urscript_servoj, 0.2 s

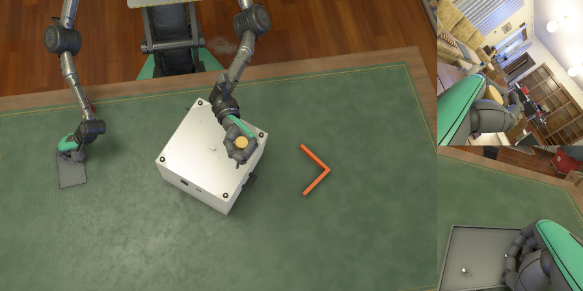R joints 48 31 -42 66 8 -98 133, 585 -398 -2, 29 -11 -95, -35 -94 0, 0, tips 18 40 105, 19 53 107, 6 44 67, -10 40 59, -21 40 54. L joints 73 13 -42 61 150 38 -23, 819 119 438, 86 -50 11, -50 -86 -8, 0, tips 36 -63 103, 20 -36 70, 5 -34 69, -9 -33 63, -22 -32 59. Torso joints 242. Base. Camera 1094 54 1296, -36 5 -93, 14 99 0
servoj([0.8446, 0.5460, -0.7364, 1.1472, 0.1418, -1.7026, 2.3209]) # right
rq_move(255) # right
set_thumb([0.018, 0.040, 0.105]) # right
set_index([0.019, 0.053, 0.107]) # right
set_middle([0.006, 0.044, 0.067]) # right
set_ring([-0.010, 0.040, 0.059]) # right
set_little([-0.021, 0.040, 0.054]) # right
servoj([1.2718, 0.2220, -0.7399, 1.0702, 2.6112, 0.6627, -0.3946]) # left
rq_move(255) # left
set_thumb([0.036, -0.063, 0.103]) # left
set_index([0.020, -0.036, 0.070]) # left
set_middle([0.005, -0.034, 0.069]) # left
set_ring([-0.009, -0.033, 0.063]) # left
set_little([-0.022, -0.032, 0.059]) # left
set_torso([0.242])
set_base([0.000, 0.000, 0.0000])

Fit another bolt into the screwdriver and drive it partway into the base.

servoj([0.8430, 0.5465, -0.7363, 1.1477, 0.1422, -1.7017, 2.3218]) # right
rq_move(254) # right
set_thumb([0.018, 0.041, 0.104]) # right
set_index([0.019, 0.052, 0.106]) # right
set_middle([0.006, 0.045, 0.065]) # right
set_ring([-0.010, 0.041, 0.058]) # right
set_little([-0.021, 0.041, 0.053]) # right
servoj([1.2744, 0.2229, -0.7413, 1.0723, 2.6219, 0.6668, -0.4057]) # left
set_thumb([0.035, -0.065, 0.102]) # left
set_index([0.021, -0.044, 0.057]) # left
set_middle([0.005, -0.044, 0.060]) # left
set_ring([-0.009, -0.042, 0.055]) # left
set_little([-0.021, -0.040, 0.050]) # left
